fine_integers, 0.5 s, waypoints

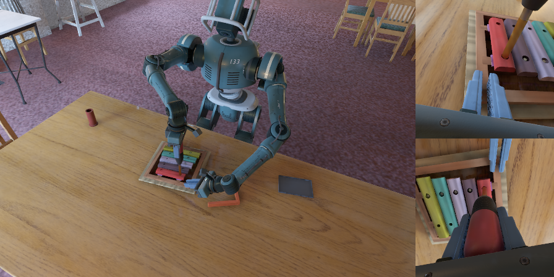R 553 8 947, 0 -1 -100, 97 26 0, 35. L 578 64 799, 1 -88 -47, -100 -1 0, 9. Base. Camera 1203 427 1718, -67 -30 -67, -43 90 3
55306,815,94691,19055,24895,-161,3487,57848,6362,79927,15667,-15601,9386,885,0,0,0

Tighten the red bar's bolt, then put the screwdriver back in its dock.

55278,819,94449,19056,24880,-216,0,57803,6449,79634,15725,-15621,9318,944,-1,-1,0
